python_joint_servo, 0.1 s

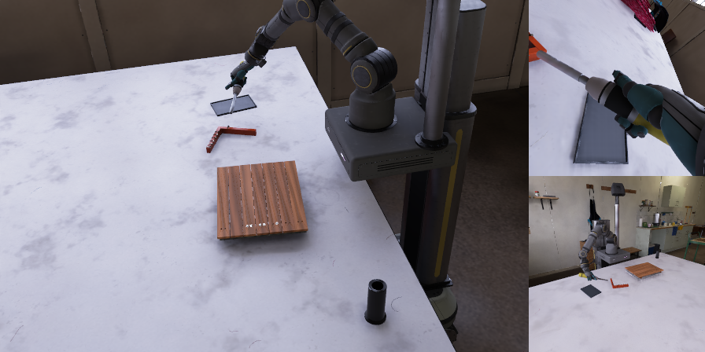R joints 56 50 -7 82 57 38 -82, 392 -415 821, -2 11 -99, 95 -31 -5, 0, tips 57 80 65, 18 26 65, 4 24 53. Torso joints 531. Base. Camera 575 1418 1802, -10 -80 -59, -98 18 -6
arm.servo_j([0.972, 0.873, -0.128, 1.435, 0.989, 0.662, -1.435])
arm.gripper.move(0.000)
arm.move_thumb(0.057, 0.080, 0.065)
arm.move_index(0.018, 0.026, 0.065)
arm.move_middle(0.004, 0.024, 0.053)
torso.move(0.531)
base.move(0.000, 0.000, 0.000)

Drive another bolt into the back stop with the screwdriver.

arm.servo_j([0.998, 0.912, -0.077, 1.450, 1.049, 0.589, -1.512])
arm.move_thumb(0.054, 0.080, 0.067)
arm.move_index(0.018, 0.025, 0.058)
arm.move_middle(0.004, 0.027, 0.049)
